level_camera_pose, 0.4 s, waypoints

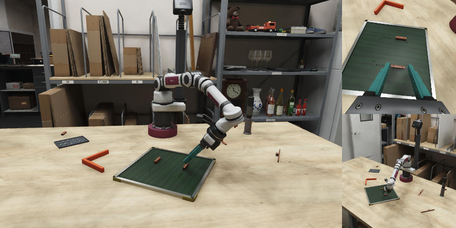R 79 395 835, -59 77 24, 37 -1 93, 51. Camera 1212, 0 25 97, 100 -2 0
R520599459441577524537499593051

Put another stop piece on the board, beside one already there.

R533566476440579513502485599051
